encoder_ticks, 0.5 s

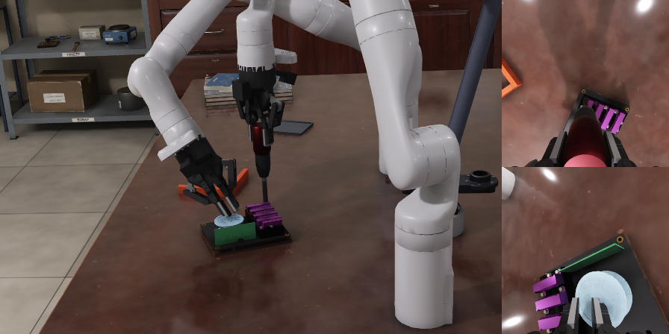R joints 13 59 -27 72 -8 71 59, 428 23 834, -52 28 -81, 84 3 -53, 13. L joints 64 28 19 90 -10 63 -88, 356 -44 964, 0 0 -100, -71 71 0, 37. Camera 175 1571 1524, 12 -92 -36, -99 -10 -7
2202,2724,1740,2872,1955,2851,2720,13,2775,2370,2261,3073,1938,2766,1050,37

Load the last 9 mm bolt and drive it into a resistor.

2202,2725,1740,2869,1955,2854,2720,13,2771,2338,2266,3046,1949,2824,1050,0
